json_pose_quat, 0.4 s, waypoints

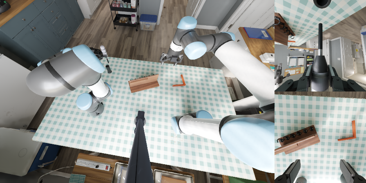R 407 -153 308, 3 1 -100, 5 -100 -1, 85. L 493 396 248, 53 -77 -35, 82 57 0, 35. Camera -100 9 842, 42 6 -91, 15 -99 0
{"right": {"position": [0.407, -0.153, 0.308], "rotation": [0.004, -1.000, -0.025, -0.014], "gripper": 0.085}, "left": {"position": [0.493, 0.396, 0.248], "rotation": [0.505, 0.382, 0.727, -0.266], "gripper": 0.035}}

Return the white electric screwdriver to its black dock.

{"right": {"position": [0.408, -0.230, 0.271], "rotation": [0.002, -1.000, -0.024, -0.013]}, "left": {"position": [0.485, 0.417, 0.223], "rotation": [0.496, 0.416, 0.703, -0.295], "gripper": 0.000}}
